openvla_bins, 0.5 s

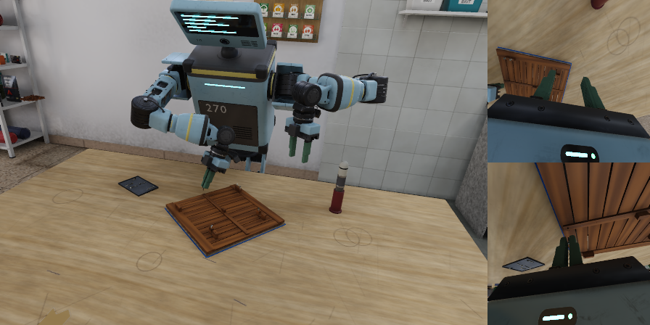R -149 86 1215, -38 91 14, 59 36 -72, 5. L 183 -22 1048, -5 91 40, 58 36 -74, 50. Base. Camera 646, 4 -91 -41

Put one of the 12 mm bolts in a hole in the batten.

130 135 131 126 129 131 0 128 128 128 128 128 128 116 128 128 128
